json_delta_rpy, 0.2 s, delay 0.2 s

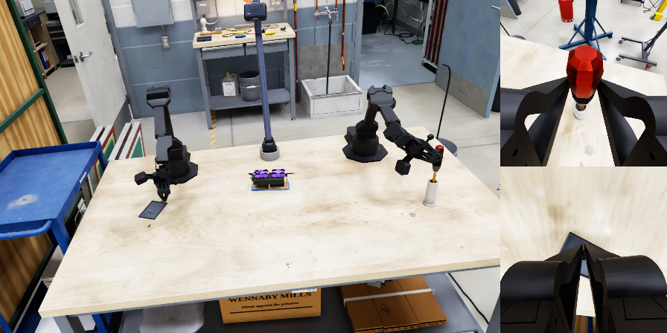R 335 -496 42, -4 -17 -98, 98 18 -7, 2. L 517 579 222, -22 80 -56, 96 26 -1, 31. Camera 1719 -132 1003, -85 1 -52, 7 99 -9

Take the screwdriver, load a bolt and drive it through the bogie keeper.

{"right": {"position": {"x": 7.6, "y": 33.1, "z": 3.7}, "rotation": {"roll": -8.6, "pitch": -1.5, "yaw": 12.6}, "grip": 0.00}, "left": {"position": {"x": -0.6, "y": -0.2, "z": 24.0}, "rotation": {"roll": -0.1, "pitch": -0.6, "yaw": 0.1}, "grip": 0.31}}
